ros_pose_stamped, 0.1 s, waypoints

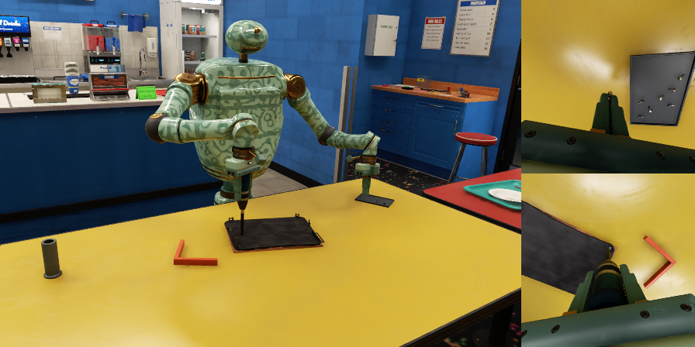R 524 -249 197, 2 0 -100, 35 -94 0, 36. L 404 411 61, 14 -10 -99, -16 98 -12, 2. Base. Camera 1610 -864 661, -81 50 -30, 52 85 3
right_pose: {position: {x: 0.5239, y: -0.2488, z: 0.1967}, orientation: {x: -0.984, y: -0.176, z: -0.008, w: 0.001}}
right_gripper: {position: 0.0362}
left_pose: {position: {x: 0.4035, y: 0.4114, z: 0.0611}, orientation: {x: -0.082, y: 0.993, z: -0.055, w: 0.066}}
left_gripper: {position: 0.0016}
base: {forward: 0.0000, left: 0.0000, turn_left: 0.000}

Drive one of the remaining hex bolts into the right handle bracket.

right_pose: {position: {x: 0.5228, y: -0.2445, z: 0.1997}, orientation: {x: -0.984, y: -0.177, z: -0.008, w: 0.001}}
right_gripper: {position: 0.0003}
left_pose: {position: {x: 0.4109, y: 0.3846, z: 0.0629}, orientation: {x: -0.135, y: 0.987, z: -0.077, w: 0.051}}
left_gripper: {position: 0.0000}
base: {forward: 0.0002, left: -0.0002, turn_left: 0.001}
